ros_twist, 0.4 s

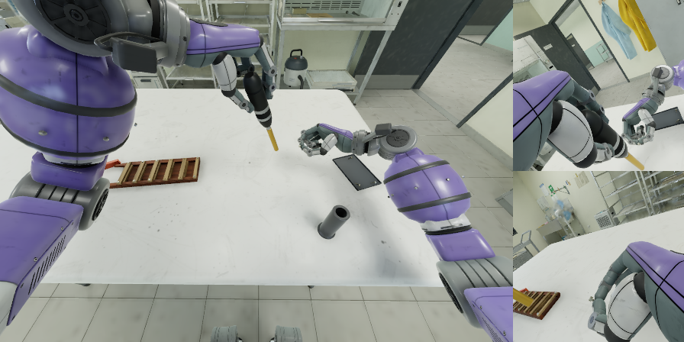R 550 -123 899, -20 86 -46, 96 26 7, 0, tips 18 38 106, 19 51 108, 7 44 69, -10 41 62. L 476 -3 1088, 21 -37 -90, -53 73 -43, 22, tips 15 -25 124, 24 -62 125, 6 -61 126, -10 -43 56. Base. Head 0 50. Camera 183 0 1235, 64 0 -77, 0 -100 0

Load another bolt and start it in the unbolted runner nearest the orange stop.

right_twist: {linear: {x: -0.056, y: 0.093, z: 0.016}, angular: {x: 0.17, y: -0.40, z: 0.39}}
right_gripper: {position: 0.000}
right_thumb: {thumb_x: 0.000, thumb_y: 0.000, thumb_z: 0.000}
right_index: {index_x: 0.000, index_y: 0.000, index_z: 0.000}
right_middle: {middle_x: 0.000, middle_y: 0.000, middle_z: 0.000}
right_ring: {ring_x: 0.000, ring_y: 0.000, ring_z: 0.000}
left_twist: {linear: {x: 0.000, y: 0.000, z: 0.000}, angular: {x: 0.00, y: 0.00, z: 0.00}}
left_gripper: {position: 0.007}
left_thumb: {thumb_x: 0.000, thumb_y: 0.000, thumb_z: 0.000}
left_index: {index_x: 0.000, index_y: 0.000, index_z: 0.000}
left_middle: {middle_x: 0.000, middle_y: 0.000, middle_z: 0.000}
left_ring: {ring_x: 0.000, ring_y: 0.000, ring_z: 0.000}
cmd_vel: {linear: {x: 0.000, y: 0.000}, angular: {z: 0.000}}
head: {pan: 0.00, tilt: 0.00}
